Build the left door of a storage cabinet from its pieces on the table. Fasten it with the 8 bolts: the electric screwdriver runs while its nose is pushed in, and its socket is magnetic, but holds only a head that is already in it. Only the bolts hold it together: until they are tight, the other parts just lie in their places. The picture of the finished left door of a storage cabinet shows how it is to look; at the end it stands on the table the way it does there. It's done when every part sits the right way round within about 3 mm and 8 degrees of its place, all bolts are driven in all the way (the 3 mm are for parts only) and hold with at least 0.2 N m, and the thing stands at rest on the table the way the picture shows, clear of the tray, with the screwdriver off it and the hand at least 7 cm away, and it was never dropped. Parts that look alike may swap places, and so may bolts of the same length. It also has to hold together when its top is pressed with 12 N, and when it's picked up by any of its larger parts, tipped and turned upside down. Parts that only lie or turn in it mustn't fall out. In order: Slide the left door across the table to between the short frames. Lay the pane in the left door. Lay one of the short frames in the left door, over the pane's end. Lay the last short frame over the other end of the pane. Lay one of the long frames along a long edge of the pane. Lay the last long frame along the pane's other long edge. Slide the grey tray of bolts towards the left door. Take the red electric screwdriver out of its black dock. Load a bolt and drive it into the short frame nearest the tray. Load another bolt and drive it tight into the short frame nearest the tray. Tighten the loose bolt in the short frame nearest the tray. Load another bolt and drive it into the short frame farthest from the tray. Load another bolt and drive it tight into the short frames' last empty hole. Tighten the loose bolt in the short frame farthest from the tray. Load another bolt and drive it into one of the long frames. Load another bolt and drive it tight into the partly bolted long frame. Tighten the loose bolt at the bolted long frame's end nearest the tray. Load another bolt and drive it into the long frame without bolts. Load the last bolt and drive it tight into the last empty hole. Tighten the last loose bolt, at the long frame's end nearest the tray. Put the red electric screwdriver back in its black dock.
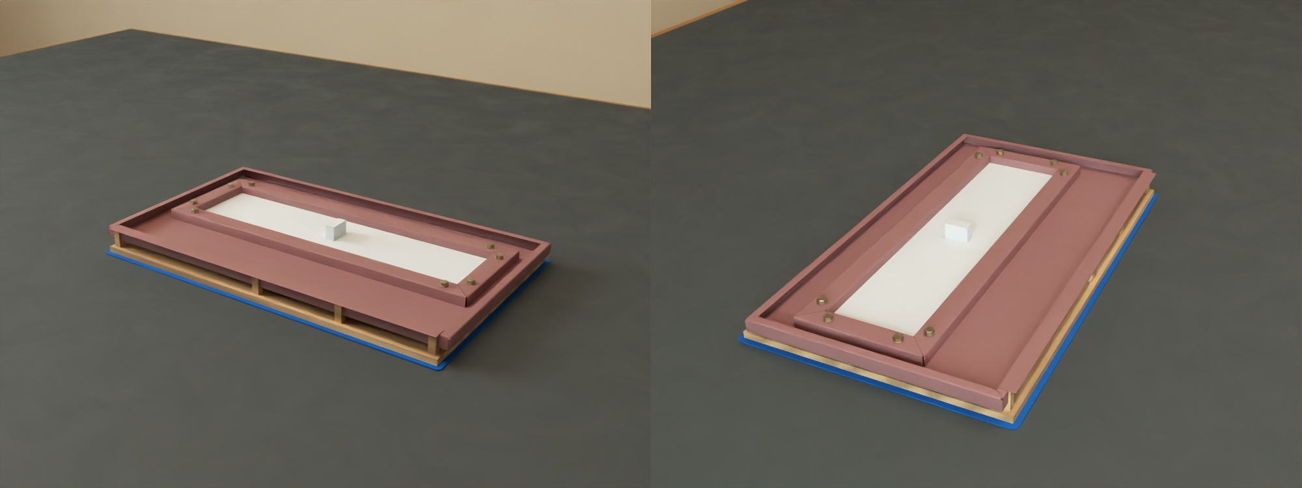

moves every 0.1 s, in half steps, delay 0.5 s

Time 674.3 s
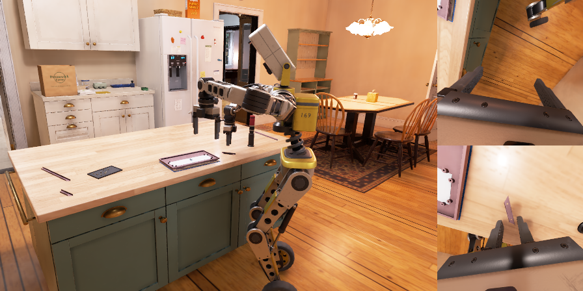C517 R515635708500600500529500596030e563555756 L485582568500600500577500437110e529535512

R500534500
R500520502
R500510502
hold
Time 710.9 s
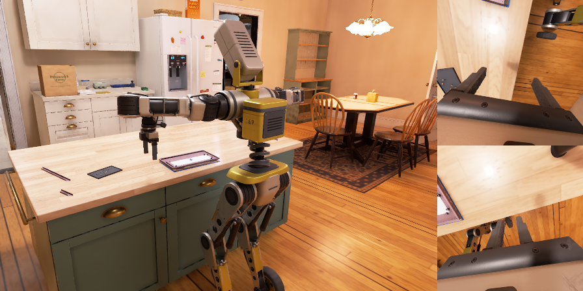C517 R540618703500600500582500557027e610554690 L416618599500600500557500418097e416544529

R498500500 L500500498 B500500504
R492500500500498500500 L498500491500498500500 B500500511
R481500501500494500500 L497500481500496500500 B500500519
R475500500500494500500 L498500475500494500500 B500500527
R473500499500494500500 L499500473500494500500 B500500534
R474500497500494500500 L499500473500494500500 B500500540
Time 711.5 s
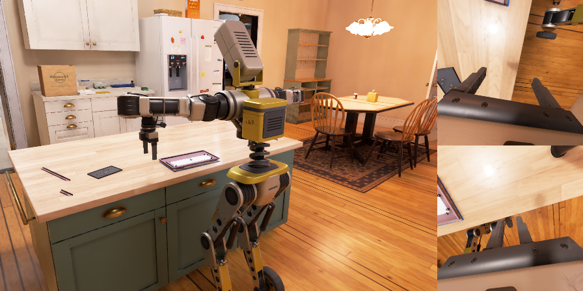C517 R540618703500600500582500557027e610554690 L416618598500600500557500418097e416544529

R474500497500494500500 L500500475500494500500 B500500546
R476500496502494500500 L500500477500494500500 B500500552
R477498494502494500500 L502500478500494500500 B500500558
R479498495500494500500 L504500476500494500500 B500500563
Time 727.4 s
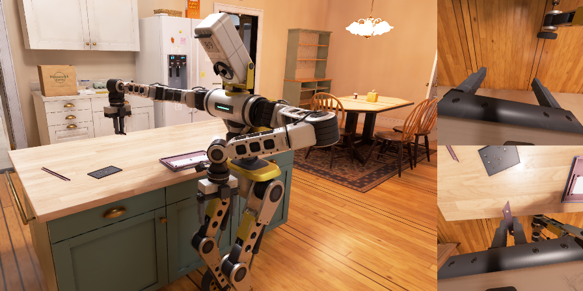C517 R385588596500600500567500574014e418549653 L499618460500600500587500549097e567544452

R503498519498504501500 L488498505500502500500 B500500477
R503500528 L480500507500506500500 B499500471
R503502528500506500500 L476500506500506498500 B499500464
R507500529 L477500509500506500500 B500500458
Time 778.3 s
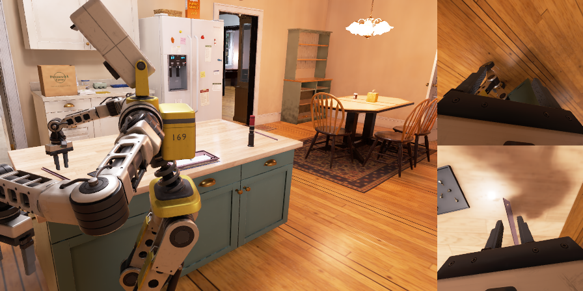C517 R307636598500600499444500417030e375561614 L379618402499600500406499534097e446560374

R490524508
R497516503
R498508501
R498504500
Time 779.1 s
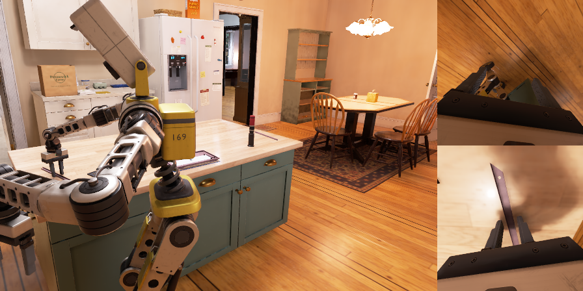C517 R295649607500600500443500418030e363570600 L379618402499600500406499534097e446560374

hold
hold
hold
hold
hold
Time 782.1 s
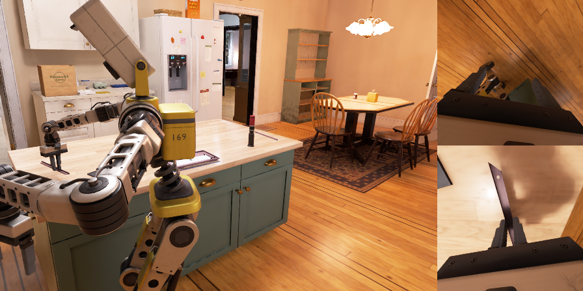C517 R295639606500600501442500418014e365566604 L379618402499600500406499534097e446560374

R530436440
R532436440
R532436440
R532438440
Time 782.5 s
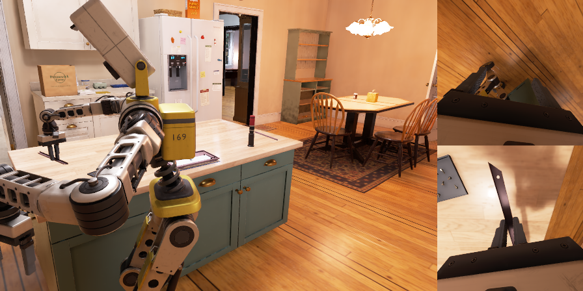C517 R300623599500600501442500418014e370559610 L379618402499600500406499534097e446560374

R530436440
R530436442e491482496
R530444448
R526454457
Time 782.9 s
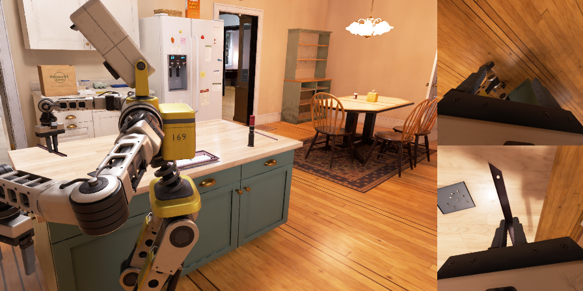C517 R307609585500600501442500418014e373555614 L379618402499600500406499534097e446560374

R516470471
R510484486
R503492495
hold
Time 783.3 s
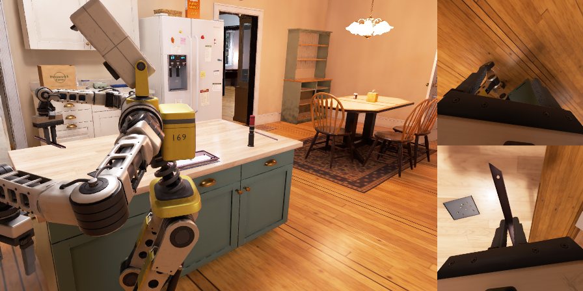C517 R313595573500600501442500418014e372552613 L379618402499600500406499534097e446560374

hold
hold
hold
hold
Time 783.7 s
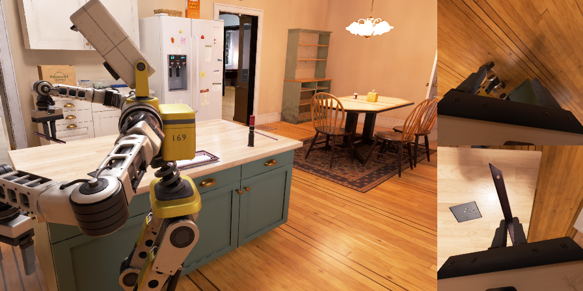C517 R317589567500600500442500418014e371550612 L379618402499600500406499534097e446561373

R499500496500498500500 L505500497 B500500507
R492500483500496500500 L515500491500496500500 B500500521
R482500464500492500500 L529500483500492500500 B500500536
R478500449502488500500 L539500477500488500500 B500500549
R481500446502488500500 L543500478500488500500 B500500559
R488498451500490500500 L539500483500490500500 B500500566
R493498463500492502500 L532500490500492500500 B500500569
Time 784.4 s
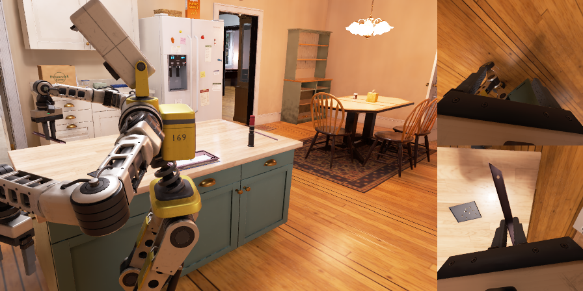C517 R316589566500600500443500418014e369550611 L380618401499600500406499533097e447560373

R496500476 L522500495 B500500568
L508500500 B500500564
R500500508 L493500502 B500500556
R500500525498504500500 L479500501500504500500 B500500545
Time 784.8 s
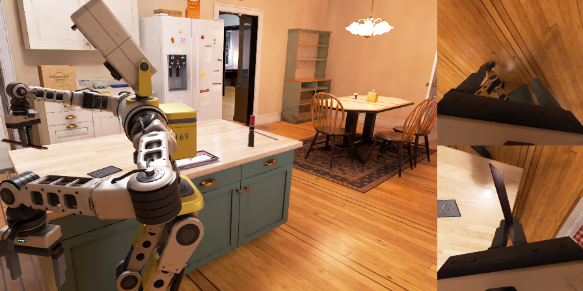C517 R306589537500600501462501407014e349551592 L403618390499600499401499512097e474555376

R498500539498508500500 L467500502500508500500 B500500531
R497500551500510500500 L456500503500510500500 B500500515
R497500559500512500500 L450500504500512500500 B498500504
R498500555500512498500 L454498503500512500500 B491500499
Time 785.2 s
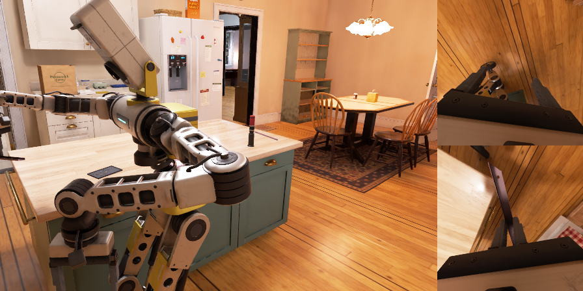C517 R302589502499600501486501401014e331551565 L433618383499600499401499487097e505551387

R501500537500508498500 L470498503500508500500 B482500499
R503498519 L487500503 B473500500
R502498507 B465500501
B458500501
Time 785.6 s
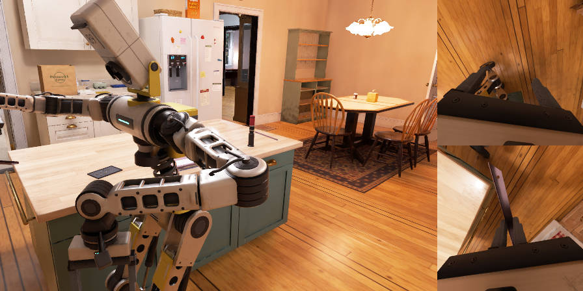C517 R302589495499600500491500400014e327551561 L438618383499600500402499482097e510556391

B451500500
R501498502 L500498502 B445500500
B440500500
R500500502 B437500501
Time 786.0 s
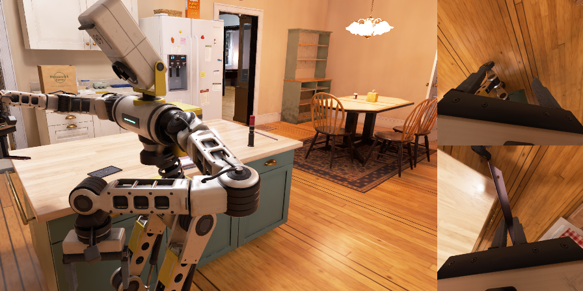C517 R307589509500600500485500401014e335551573 L436618388499600500401499488097e509561393

B434500501
R500500500 B432500500
B432500500
B432500500
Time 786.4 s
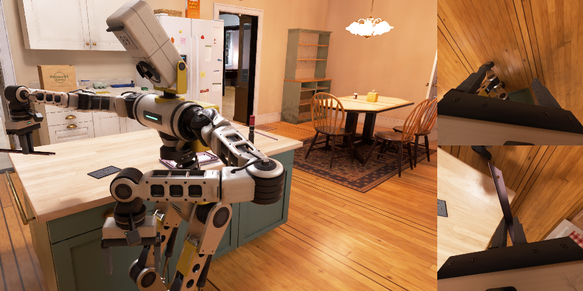C517 R323589523500600501485501401014e351551587 L452618402499600500401499488097e525561407

B434500500
B437500500
B441500501
B446500501
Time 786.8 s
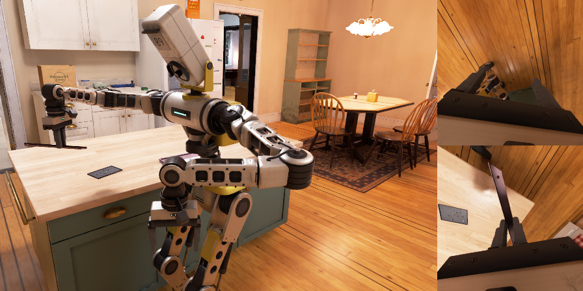C517 R344589542500600500485500401014e373551606 L474618422499600500401499488097e546561426

B452500500
B459500500
B466500500
B474500500
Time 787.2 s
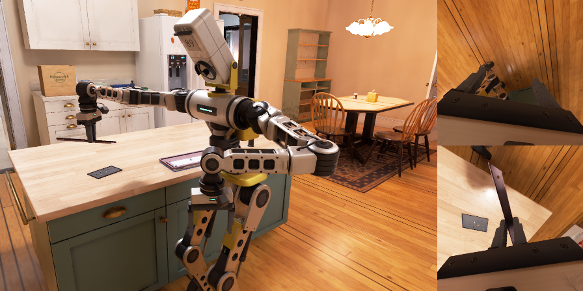C517 R367589562500600500485500401014e395551626 L496618442499600500401499488097e568561446

B483500500
B491500500
B498500498
R499500506500502500500 L494500499500502500500 B501500493
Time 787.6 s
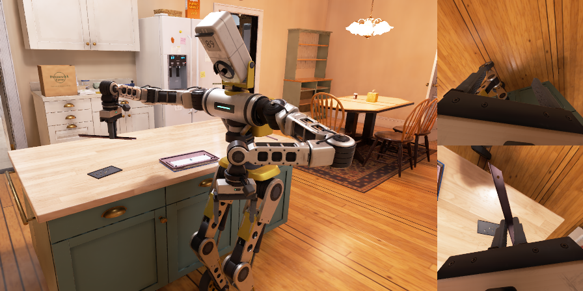C517 R383589577500600500485500401014e411551641 L512618456499600500401499488097e585561461

R498500514500504500500 L487500501500504500500 B500500487
R500500523500504500500 L481500503500504500500 B499500480
R503500530500506500500 L478500505500506500500 B499500473
R503500530500506500500 L476500504500506500500 B500500467
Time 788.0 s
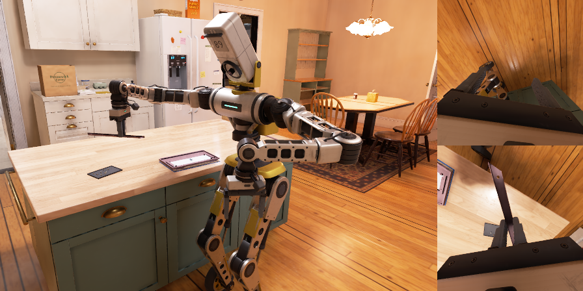C517 R389589582500600500485500401014e417551646 L518618462499600500401499488097e591561466

R503500528500506500500 L476500504500506500500 B500500461
R504500526500506500500 L478500507500506500500 B500500455
R504500526500506500500 L480500507498504500500 B500500450
R506500526500504500500 L480500507498504500500 B500500445
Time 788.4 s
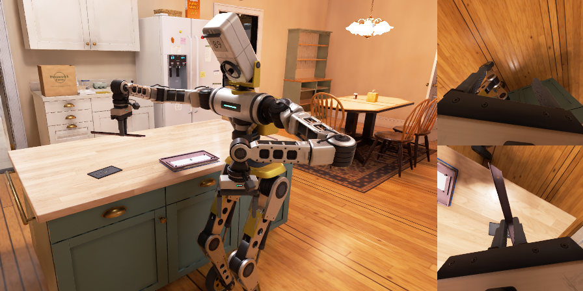C517 R389589590500600500480500402014e421551653 L511618463499600500400499494097e584562463

R507500522500504500500 L480500507500506500500e478500498 B500500440
R507498522500504500500 L483500508 B500500435
R507500520500504500500 L483500508500504500500 B500500431
R510500517500504500500 L485500509500504500500 B500500427
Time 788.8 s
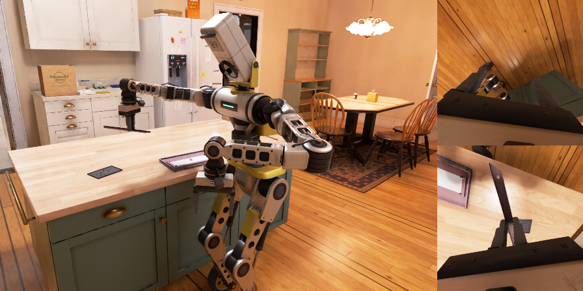C517 R392589613500600501464500407014e433550670 L492618467499600500401499510097e564565457

R509500515500504500500 L489500510500504500500 B500500425
R509500513500504500500 L492500508 B500500422
R508500510 L492500506500502500500 B500500420
R506500508500502500500 L494500507 B500500418
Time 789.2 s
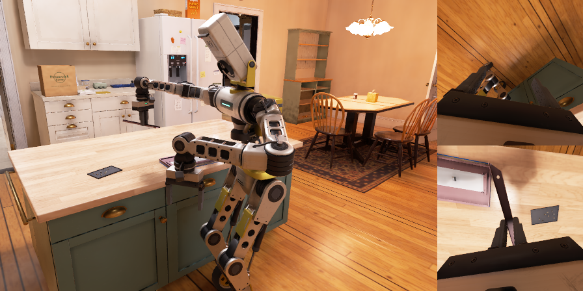C517 R402589643500600500444500417014e455549690 L468618479499600500405499532097e536566454

R507500506 L496500507500502502500 B500500418
L497500505 B500500417
R503498503 L498498501500502500500 B500500417
B500500418
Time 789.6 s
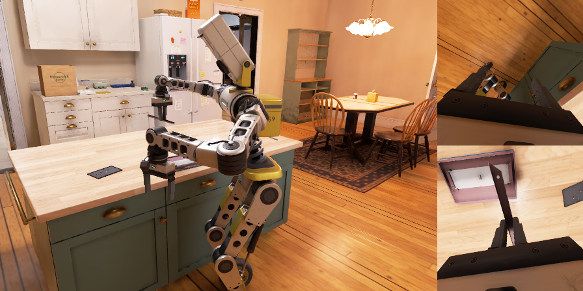C517 R422589674500600500425500434014e486548706 L443618498499600500416499555097e503567457

R500500500 L500500500 B500500419
R497500497 L502500499 B500500421
R494500499 L503500497500498500500 B500500423
R492500498 L502500492 B500500425
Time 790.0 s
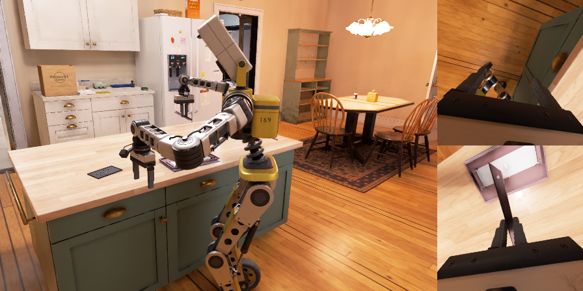C517 R451589700500600500410500456014e520548713 L424618525499600500434499575097e471567470

R490500498500498500500 L502500490502498500500 B500500428
R486500497500496500500 L501500488502496500500 B500500433
R485498496 L502500486500496500500 B500500437
R482498497500496500500 L500500485 B500500441
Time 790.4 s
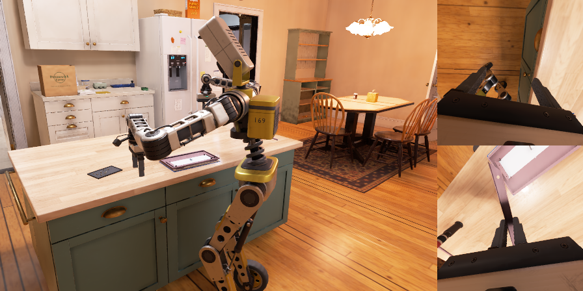C517 R482589716500600500402500480014e553548712 L413618553499600500455499590097e445567488

R482500497500496500500 L500500484500496500500 B500500446
R480500497500496498500 L501500482500494500500 B500500452
R478500498500496498500 L499500481500496500500 B500500457
R475500500500494500500 L497500481500496500500 B500500463
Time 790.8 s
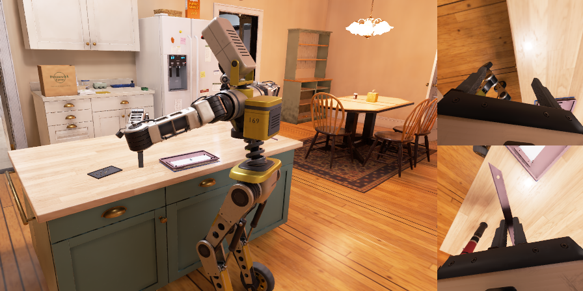C517 R511589723500600500400500501014e579548705 L410618578499600501474499597097e427567507

R475500502 L497500479500494500500 B500500469
R473500501500496500500 L496500476500494500500 B500500476
R471500501500494500500 L496500476500496500500 B500500482
R471500501500494500500 L496500476500494500500 B500500489
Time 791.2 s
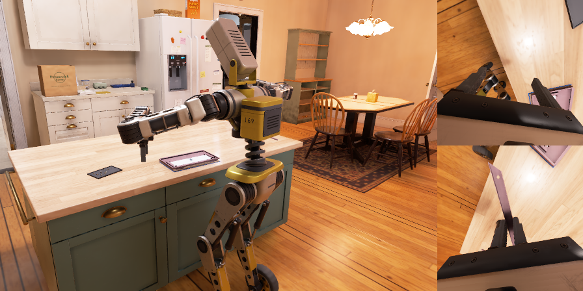C517 R531589724500600500401500515014e596549697 L411618595500600501488499599097e417565522

R471500501500494500500 L498500477500494500500
R473500501502494500500 L498500477500494500500
R479500501502496500500 L497500481
R488500499500498500500 L499500489500498500500
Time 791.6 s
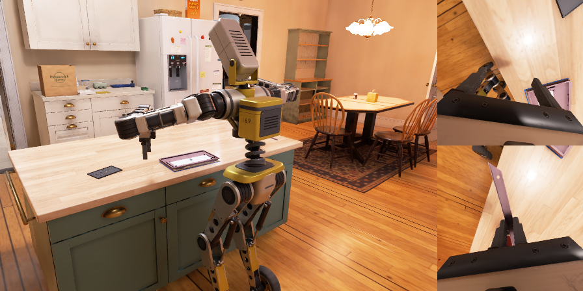C517 R539589724500600500402500521014e602550693 L411618602499600501494499600097e413564529

R496500501
hold
hold
hold
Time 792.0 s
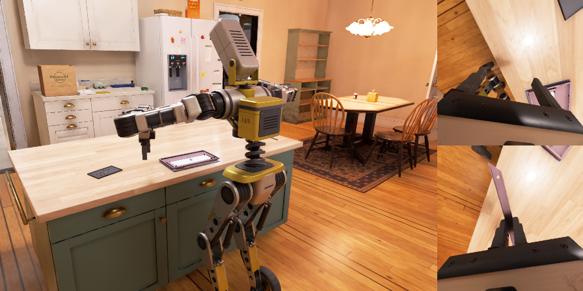C517 R536589724500600500402500518014e599551694 L411618599499600501491499600097e413561526

hold
hold
hold
hold
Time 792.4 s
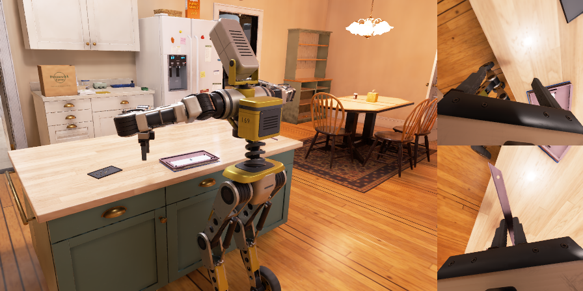C517 R534589725500600500402500517014e597551695 L411618598499600501491499600097e414560525

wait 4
R498500500 L501500502500500498460
R492500492 L506500510503500495460
R480500482 L511498521509502490460
R460498469 L519496538517504482467
R443498458 L527494555525506475500
R429498447 L534492569531508469500
R421500438 L540490576534508465500
R417500435 L544490579536508464500
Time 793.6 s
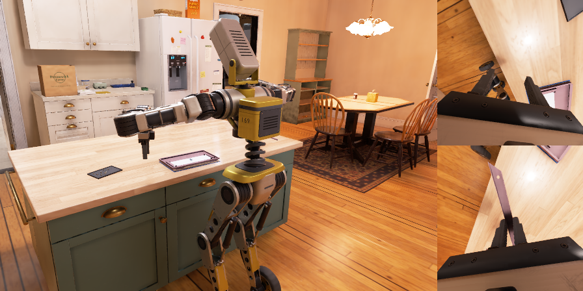C517 R533589724500600500402500518014e597551695 L411618599501600502491498600057e414561525

R417498435498502501500e430492515 L546488580536508464500
R424500441495512505500e441484512 L544486577536506464500e502532525
R432504450491524510500 L545486575538506464500
R444510459484540514500 L542486577538506464500
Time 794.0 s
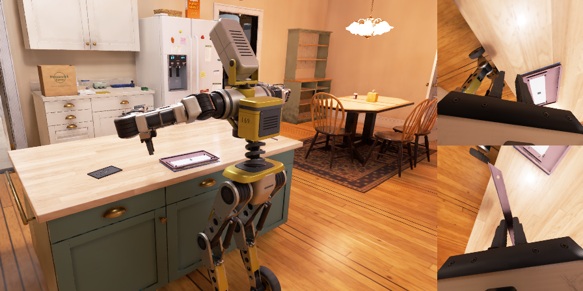C517 R522589715501600500402500518014e589552698 L417616610520596518494483598024e413563528

R455510468477554519500 L539482580540504467500
R462514472470562519500 L540484578540504467500
R464516472464564518500 L541484574540504467500
R464514472461566515500 L539484572540502467500
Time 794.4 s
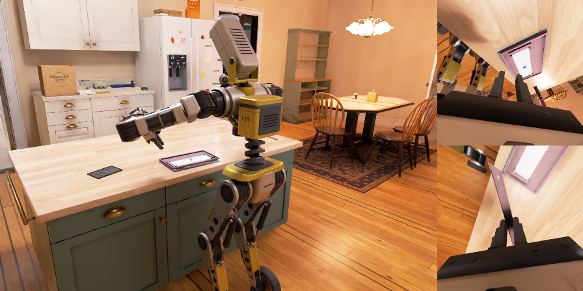C517 R504588701499600499402500521014e574551702 L427614627546579540491459591024e413569534

R466512473458564512500 L536484569538502466500
R468510473454562509500 L529484563535502470500
R467510475451560506500 L523484554529500476500
R465510475448556503500 L517490537521500483500
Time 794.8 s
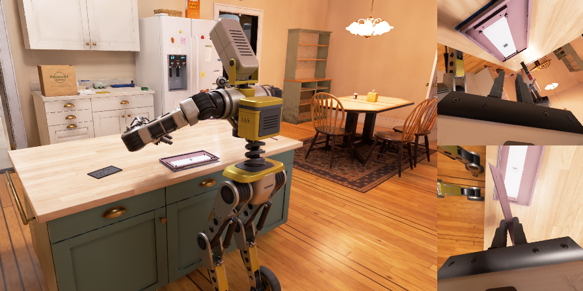C517 R493591693484598486418495557014e572555702 L436610645566549557481438576024e415581543

R464510472446554501500 L511494521513500491500
R466508473443552498500 L506498510505500495500
R467506475441548495500
R467508477437544494500
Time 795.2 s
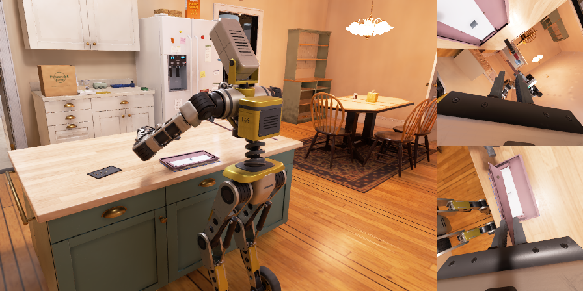C517 R485594687464588468454513588014e576561701 L444606660575514565465426557024e423594555

R467508475436540492500
R469506476435536489500
R469506477431534488500
R469506477429528486500
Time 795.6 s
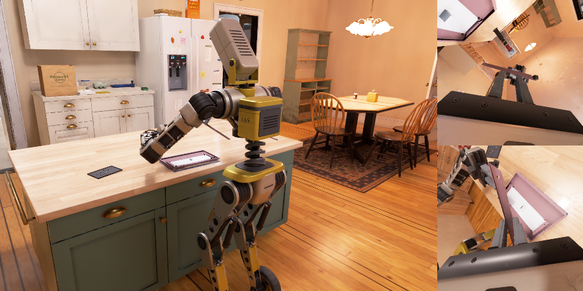C517 R478596681447571453492551586014e578567699 L447605666576500565458423549024e427599561

R469506477429524486500
R469506477427520485500
R471504478430514484500
R474504481436510485500
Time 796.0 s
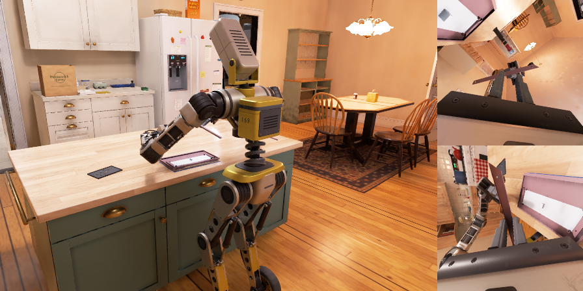C517 R470597676435549442519585550014e578574697 L447605666576500565458423549024e427599561

R479504484445506488500
R486502488463502492500
R492500492479500495500
R495500497490500498500
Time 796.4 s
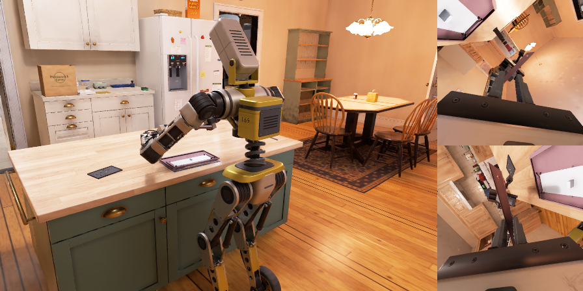C517 R463599671427522436534594493014e575583693 L447605666576500565458423549024e427599561

hold
R500500500500500500500
hold
hold
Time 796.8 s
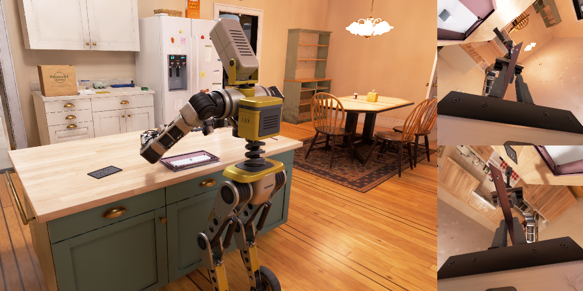C517 R459599667425502434541579455014e570591689 L447605666576500565458423549024e427599561

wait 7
L503502505
L510502511
L520502518
L528502526
L528502526
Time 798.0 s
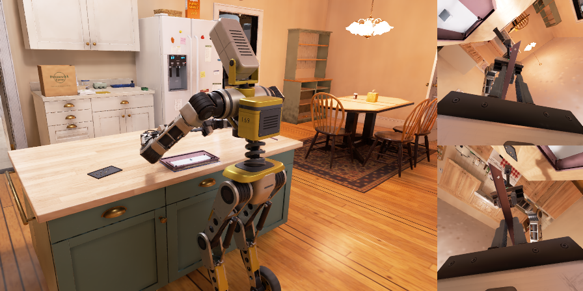C517 R458599667425500434542577452014e570591688 L447605666576500565458423549024e427599561

L522502520
L514500512
L507500506
L503500503
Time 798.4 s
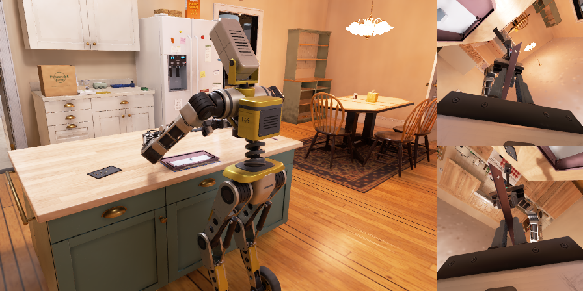C517 R458599667425500434542577452014e570591688 L450605669576500565458423549024e428599563

hold
L500500500502500500476
L500500500
hold
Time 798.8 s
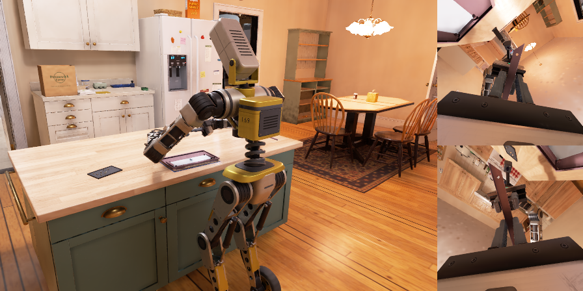C517 R458599667425500434542577452014e570591688 L454606672576500565458423549024e429600566

hold
hold
hold
hold
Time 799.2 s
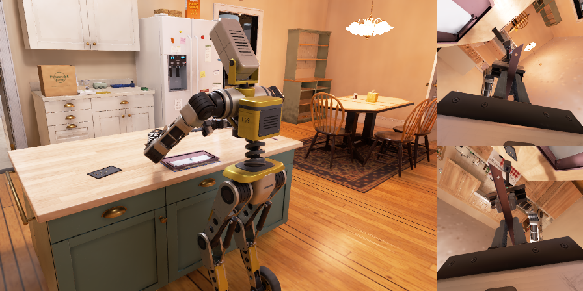C517 R458600667425500434542577452014e570591688 L454605673576499565458423548014e430600567

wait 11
R500498500500500500515
R500498500500500500513
hold
hold
hold
hold
R503502503
R509500506
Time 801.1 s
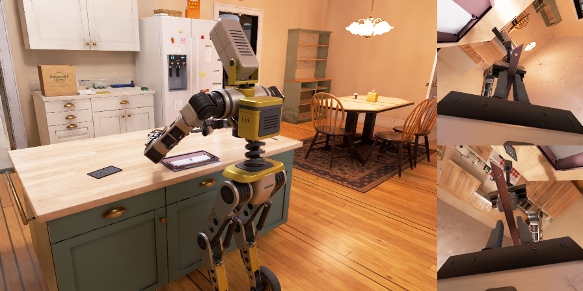C517 R458599667425500434542577452027e570591688 L455606673576499565458423548014e430601567

R521500516 L498500500
R533502523503500497500 L493500496
R546506530511500488500 L486502490496500501500
R557512533519500482500 L481506485491500504500
R568518534525500473500 L480514482483500508500
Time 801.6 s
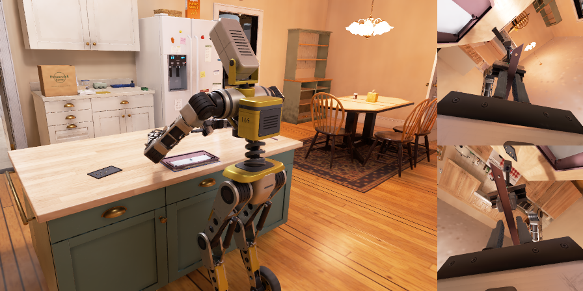C517 R458599667425500434543577452027e570591688 L454606673576499565458423548014e430601567

R574520532531500467500 L479522484470500511500
R577522530534498463500 L480530489459496516500
R576524532537498462500 L484536492451494521500
R574524533537498462500 L485540494449492522500
